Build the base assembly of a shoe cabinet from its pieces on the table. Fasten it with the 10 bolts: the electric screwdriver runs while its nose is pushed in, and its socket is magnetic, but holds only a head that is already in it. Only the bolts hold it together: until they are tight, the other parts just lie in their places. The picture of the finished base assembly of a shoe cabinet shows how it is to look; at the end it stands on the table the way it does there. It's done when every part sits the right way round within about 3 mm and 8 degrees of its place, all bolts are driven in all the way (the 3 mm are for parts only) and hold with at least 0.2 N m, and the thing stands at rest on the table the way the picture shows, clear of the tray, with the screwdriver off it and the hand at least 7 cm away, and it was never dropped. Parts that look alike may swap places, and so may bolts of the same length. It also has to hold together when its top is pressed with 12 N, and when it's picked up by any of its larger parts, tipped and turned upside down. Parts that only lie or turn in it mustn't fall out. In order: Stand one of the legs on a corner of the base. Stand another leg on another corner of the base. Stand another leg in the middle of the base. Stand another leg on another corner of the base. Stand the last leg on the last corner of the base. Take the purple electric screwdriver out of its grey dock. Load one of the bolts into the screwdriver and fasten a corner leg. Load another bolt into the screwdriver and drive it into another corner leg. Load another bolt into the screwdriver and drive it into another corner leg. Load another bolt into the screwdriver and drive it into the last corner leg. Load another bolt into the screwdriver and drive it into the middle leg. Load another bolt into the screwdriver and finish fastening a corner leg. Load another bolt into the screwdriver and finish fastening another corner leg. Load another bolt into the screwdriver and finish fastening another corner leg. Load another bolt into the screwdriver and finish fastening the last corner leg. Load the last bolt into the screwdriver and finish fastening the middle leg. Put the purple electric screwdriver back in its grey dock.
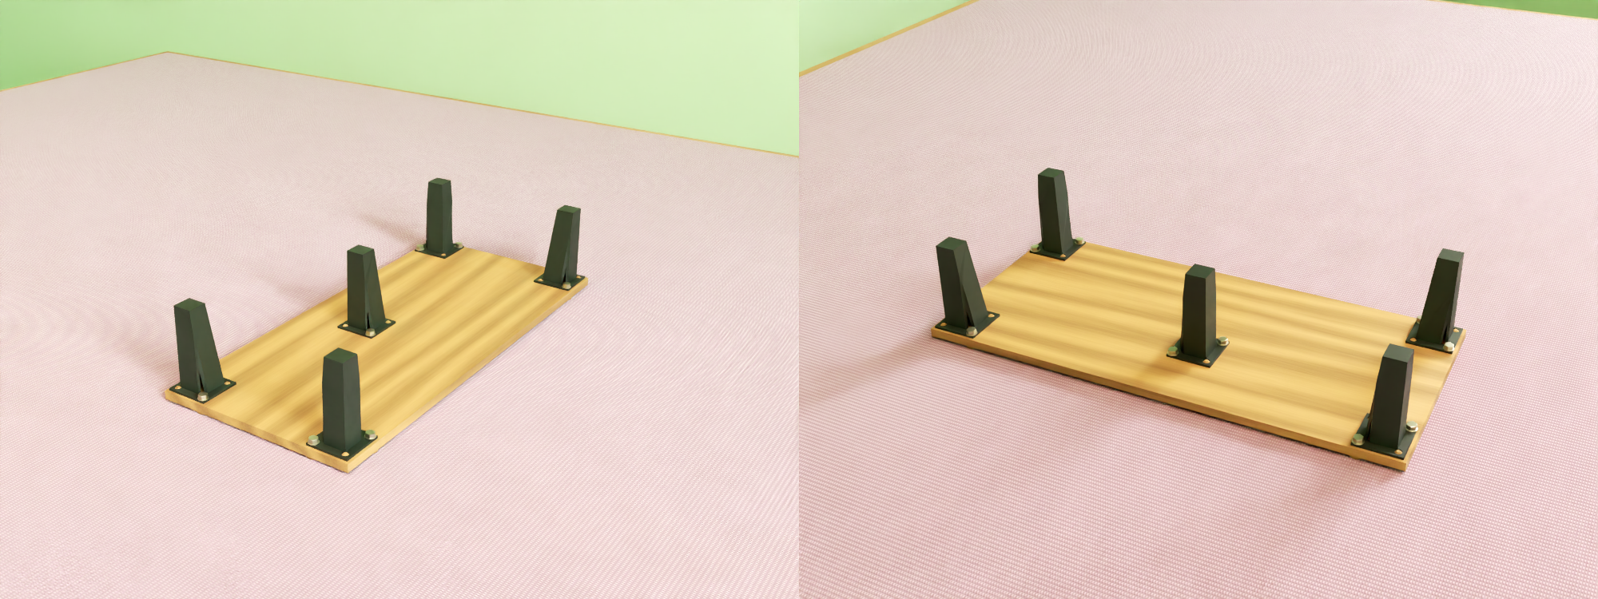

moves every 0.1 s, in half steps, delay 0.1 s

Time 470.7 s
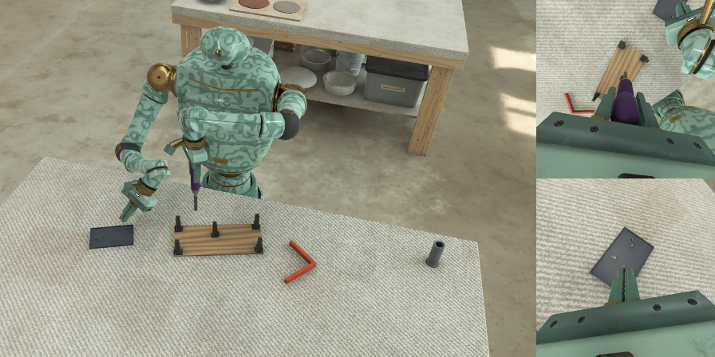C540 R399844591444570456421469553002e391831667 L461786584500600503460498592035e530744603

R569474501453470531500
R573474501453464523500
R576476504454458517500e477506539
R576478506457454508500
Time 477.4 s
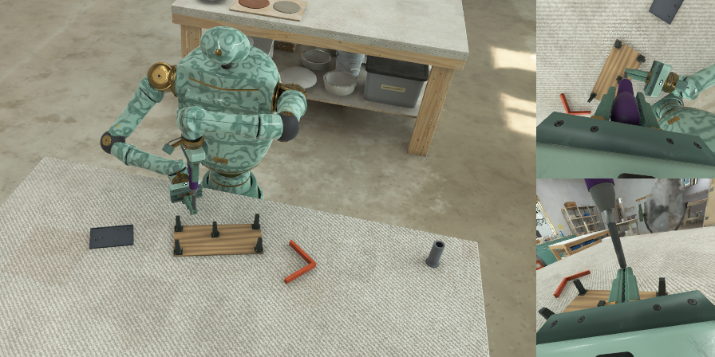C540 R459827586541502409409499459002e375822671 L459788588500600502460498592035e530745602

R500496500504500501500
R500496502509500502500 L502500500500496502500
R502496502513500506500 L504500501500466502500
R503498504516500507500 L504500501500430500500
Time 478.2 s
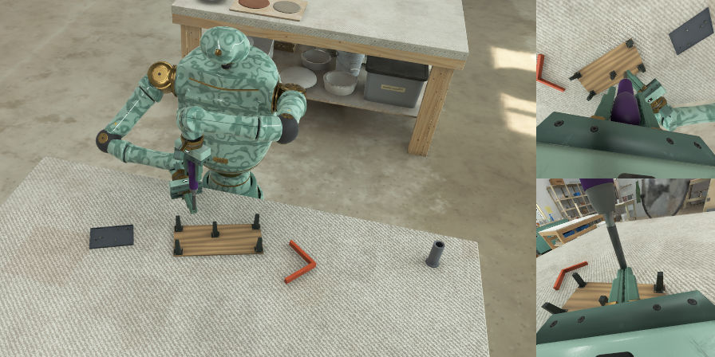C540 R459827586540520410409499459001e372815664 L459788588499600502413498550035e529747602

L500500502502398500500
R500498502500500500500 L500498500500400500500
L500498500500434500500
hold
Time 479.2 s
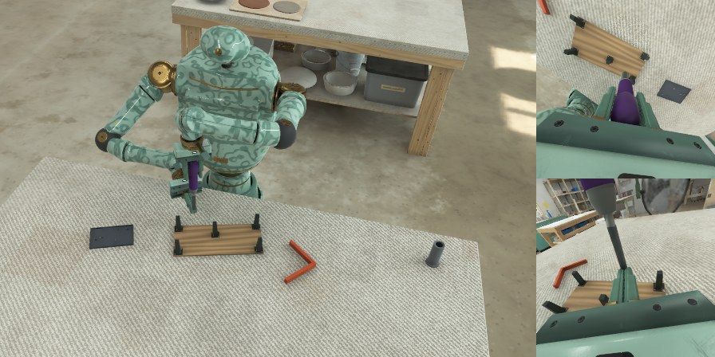C540 R459827586540521411409499459001e372815664 L459789587498600501406499467035e528752601

hold
hold
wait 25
R502500500500500500514
R502500500500500500508
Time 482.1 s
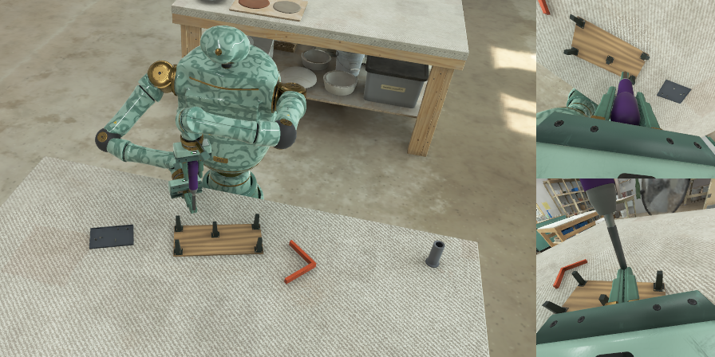C540 R459827586540521411409499459002e372815664 L459789587498600501406499467035e528752601

hold
hold
R498498502
hold
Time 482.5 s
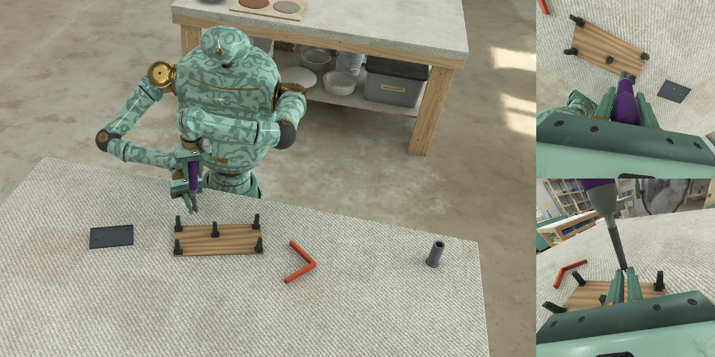C540 R459827586540521411409499459007e372815664 L459789587498600501406498467035e528752601

hold
R499500506
R496502513 L500494502
R492506522502504500500e491502506 L500490502
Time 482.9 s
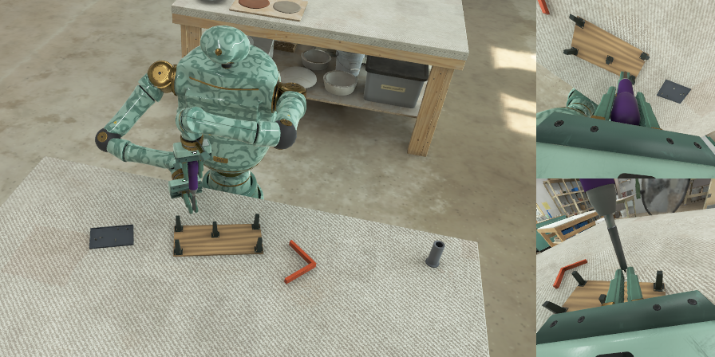C540 R459827587540521411409499459007e372815665 L459789587498600501406498467035e528752601

R489516527506508501500 L505488503
R486534525515518503500 L514492508
R486552523523528504493 L527502515
R488572521529538505500 L545522522500502500500
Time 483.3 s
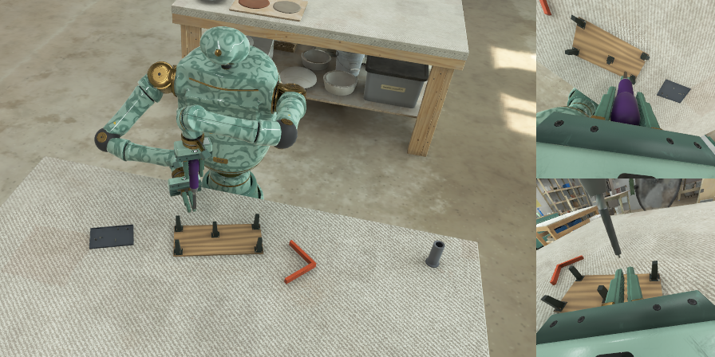C540 R456833592531529409405501468007e374818666 L461788588498600501406498467035e531752600

R489584516532544506500 L558540526500504500500
R492580512528538507500 L566552528502506500500
R495568507519528505500e547526491 L569556530
R496552503511518502500 L556560526500504500500
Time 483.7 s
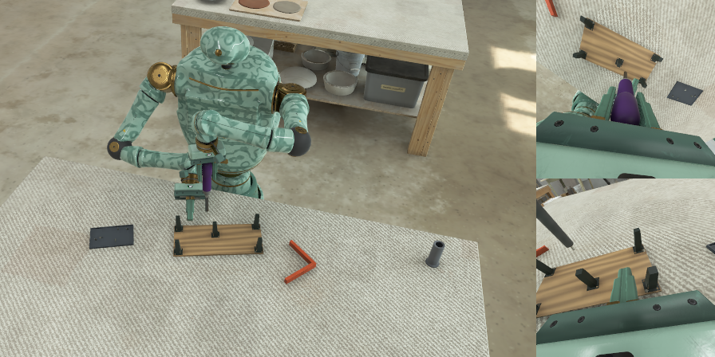C540 R453850595505548412400501495000e385826665 L473797594498600501405498470035e546761599

R498538498506508501500 L538560517
R498524498 L520560508
R500512498 L507556503
R500510498 L500548500
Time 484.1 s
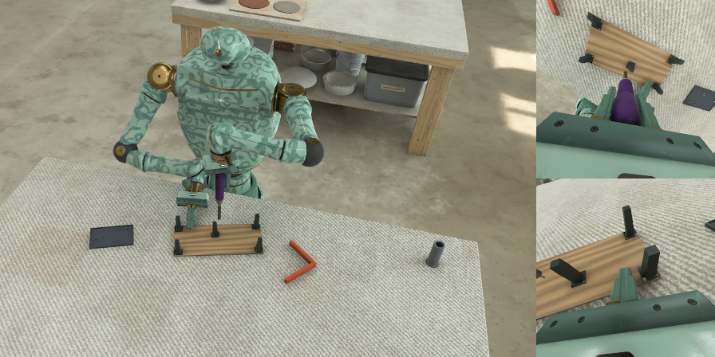C540 R453856594500551414400501501000e387828666 L480811596498600500404498471035e552770600

L497538496e498532502
R498510500502502502500 L497526496
L500514498
hold
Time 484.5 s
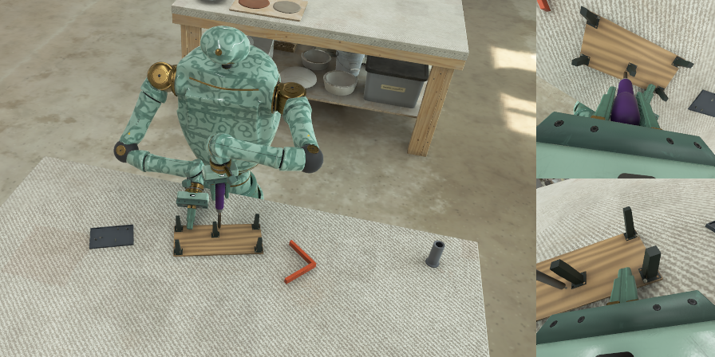C540 R453856594499550413400500501000e388828666 L480818596498600500404498471035e552775600

hold
hold
R498510502504500499500
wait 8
L500498498
L499500496
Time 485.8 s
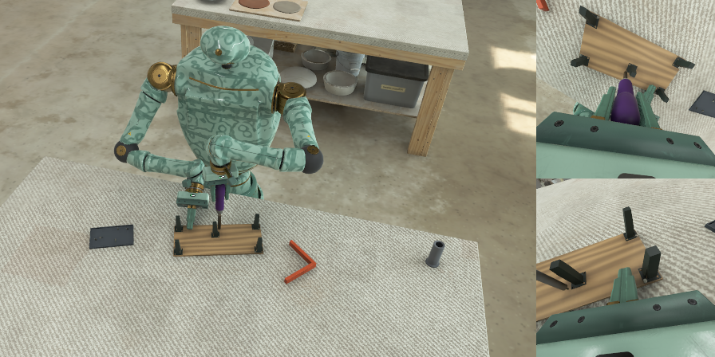C540 R453856594499550413400500501000e388828666 L480819596498600500404498471035e552775600

L497500494
L497502494
hold
L500500498
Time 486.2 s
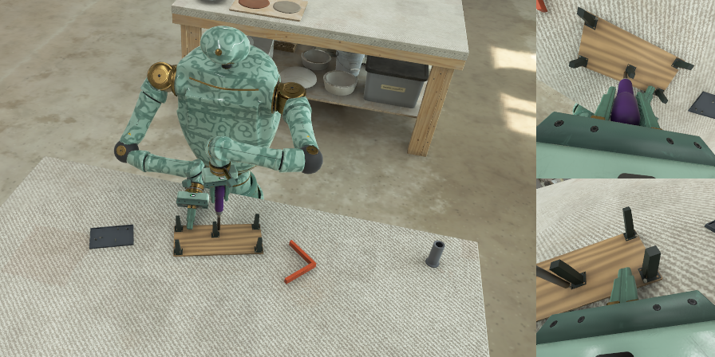C540 R453856594499550413400500501000e388828666 L480820595498600500404498471035e552775600

L500500500
L500502502
L500502502
L500502500
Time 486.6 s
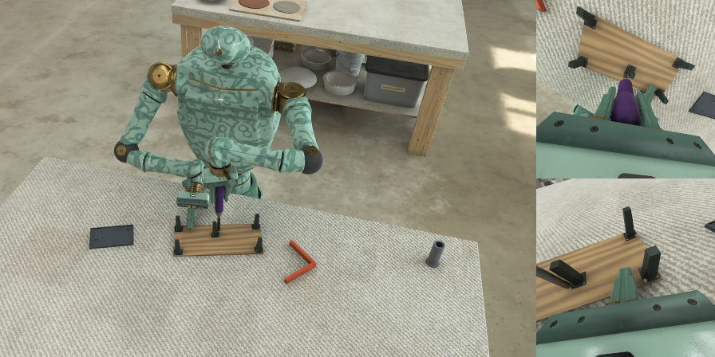C540 R453856594499550413400500501000e388828666 L480820595498600500404498471035e552776600

L500502500
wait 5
L496502501
L496500501
L498500498
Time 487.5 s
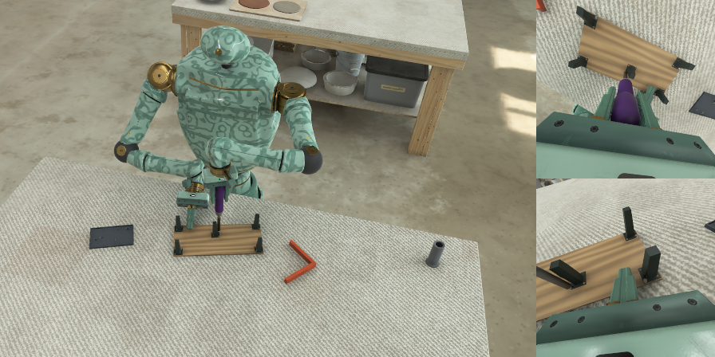C540 R453856594499550413400500501000e388828666 L480820595498600500404498471035e551776600

L504500497
L505500495
L503502495
L497502496
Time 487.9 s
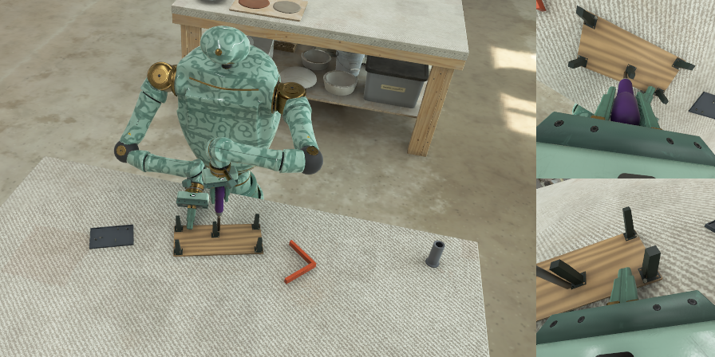C540 R453856594499550413400500501000e388828666 L480820595497600501404498471035e552776600

L496500499
L498500500
L500500502
L501500504
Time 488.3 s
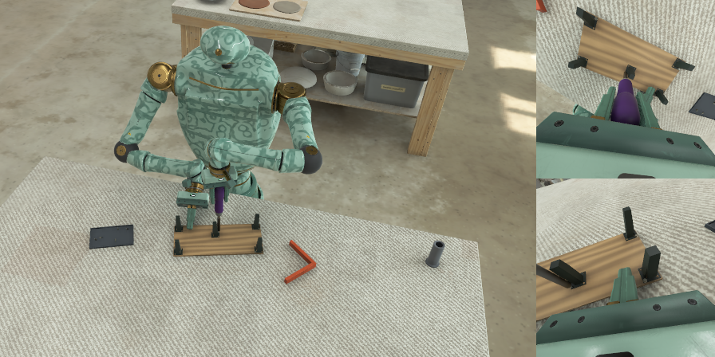C540 R453856594499550413400500501000e388828666 L480820595498600500404498471035e552776600

L503500504
L500502502
L500502498
hold
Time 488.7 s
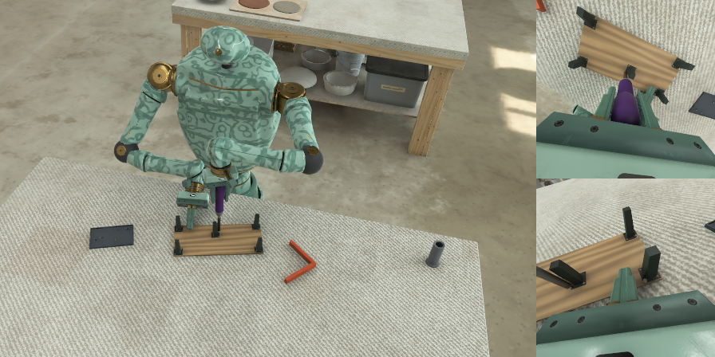C540 R453856594499550413400500501000e388828666 L480820595498600500404498471035e552776600

hold
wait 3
L498502498
L495500497
L494500499
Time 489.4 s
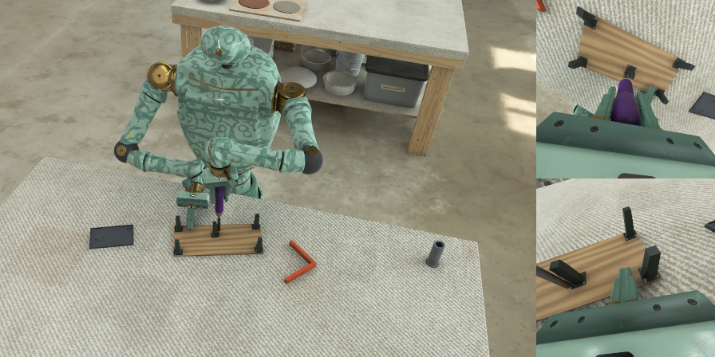C540 R453856594499550413400500501000e388828666 L480820595498600500404498471035e552776600

hold
L499498504
L501496504
L503498504
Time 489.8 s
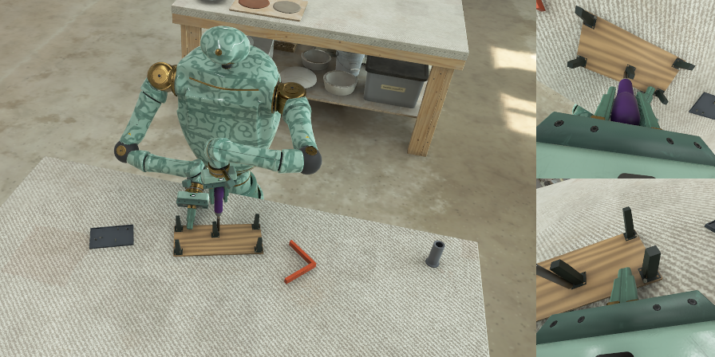C540 R453856594499550413400500501000e388828666 L479821595498600500404498471035e551776600

L504498501
L504498499
L504498497504500499500
L501498496
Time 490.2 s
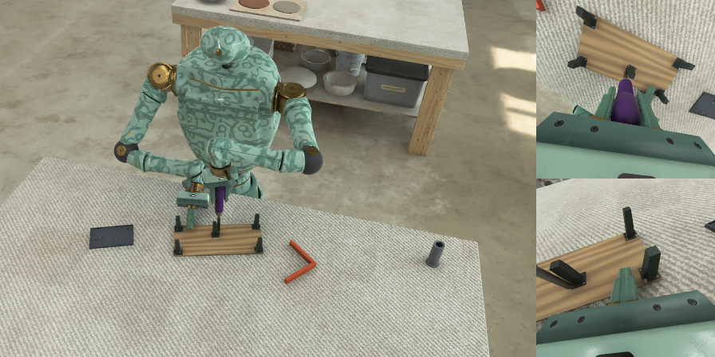C540 R453856594499550413400500501000e388828666 L480821595497600500404497471035e552776600

L499498496
L496498499
L496498499
L498498500
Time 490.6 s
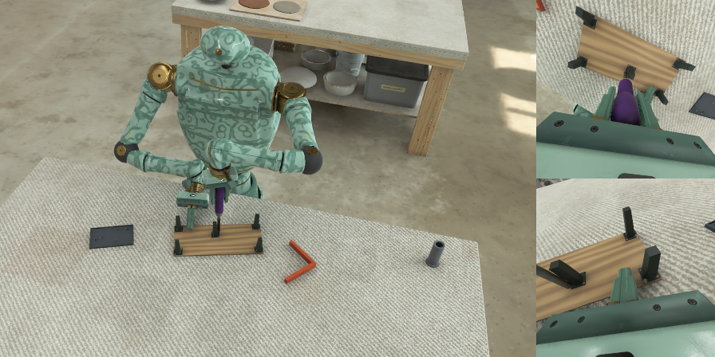C540 R453856594499550413400500501000e388828666 L480821594498600502404498471035e551776600

L500498502498500500500
hold
hold
hold
